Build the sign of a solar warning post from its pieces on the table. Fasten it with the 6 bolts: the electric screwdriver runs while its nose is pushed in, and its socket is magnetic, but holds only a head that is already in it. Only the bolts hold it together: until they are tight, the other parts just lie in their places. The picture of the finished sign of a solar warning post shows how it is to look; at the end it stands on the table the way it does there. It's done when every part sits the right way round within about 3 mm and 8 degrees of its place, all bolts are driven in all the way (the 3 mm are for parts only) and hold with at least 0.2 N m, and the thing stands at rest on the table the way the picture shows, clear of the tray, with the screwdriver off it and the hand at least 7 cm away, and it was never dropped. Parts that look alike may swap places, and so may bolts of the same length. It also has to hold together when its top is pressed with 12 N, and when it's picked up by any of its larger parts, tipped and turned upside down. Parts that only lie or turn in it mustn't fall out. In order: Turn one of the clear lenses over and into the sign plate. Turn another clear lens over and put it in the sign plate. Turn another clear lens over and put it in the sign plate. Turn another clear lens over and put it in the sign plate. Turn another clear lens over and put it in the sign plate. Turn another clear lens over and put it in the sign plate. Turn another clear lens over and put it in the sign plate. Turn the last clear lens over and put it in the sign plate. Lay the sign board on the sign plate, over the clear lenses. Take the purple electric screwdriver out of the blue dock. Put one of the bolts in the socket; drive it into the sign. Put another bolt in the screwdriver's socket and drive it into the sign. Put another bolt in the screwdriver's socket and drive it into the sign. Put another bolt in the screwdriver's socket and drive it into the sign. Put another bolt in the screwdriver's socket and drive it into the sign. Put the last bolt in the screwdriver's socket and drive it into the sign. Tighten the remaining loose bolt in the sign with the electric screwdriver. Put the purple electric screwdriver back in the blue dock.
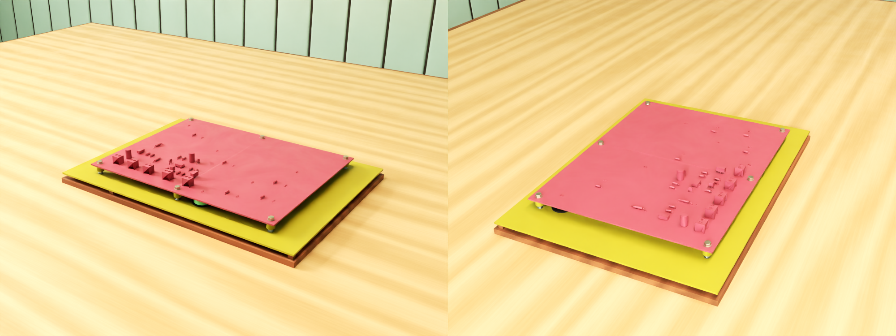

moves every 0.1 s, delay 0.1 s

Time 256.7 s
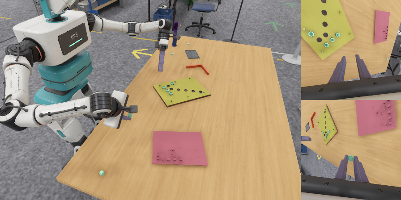C541 R477646402525572564476569432019e386613361 L509651492489582443504443418033e467621582

R498475535515500494500 L477473477483505502500
R498475535514500495500e492506499 L477473478483505502500
R497475534514500495500 L476473478483504502500
R497474534515500495500 L475472478483504502500
R497474533515500495500 L475472478482505502500
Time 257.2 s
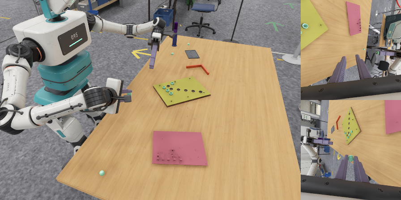C541 R475631422531550581484587453019e381618360 L496635479482559421501420440033e463627584

R497474533514499495500 L476472478482505502500
R496474533514499494500 L477472478483504501500
R495475533515500494500e495510502 L476471479483504501500
R496475532515500495500 L475471480483505502500
R497474531514500495500 L476472480483505502500e496516489
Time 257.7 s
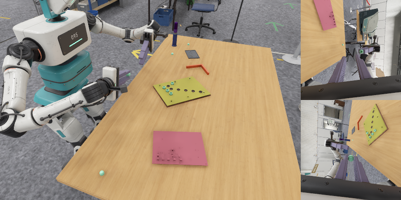C541 R473616440535522591493598479019e379624362 L482619467473529408499405470033e459636581

R497475530513500495500 L477472480483504502500
R496479527512500496500 L479475483485504501500
R497484519509500497500 L484481488488503501500
R498490512506500498500 L490488492492502501500
R499496505 L495495496
